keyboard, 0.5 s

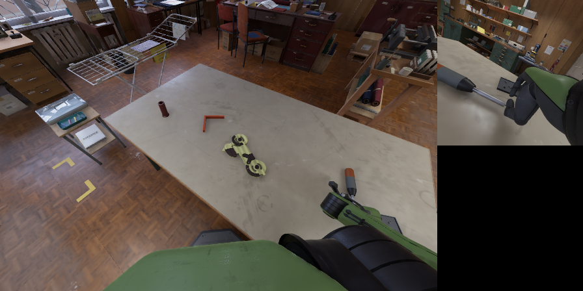R 566 643 119, 42 90 7, 87 -38 -32, 1, tips 17 36 106, 19 59 107, 7 45 64, -11 42 57. Base. Head -5 54. Camera 1437, 0 81 59, 100 0 0

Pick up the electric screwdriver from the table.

> d1 r30 k2 q1 l4 z5 thumb 0 -1 0 middle 0 0 8 ring 0 -2 8
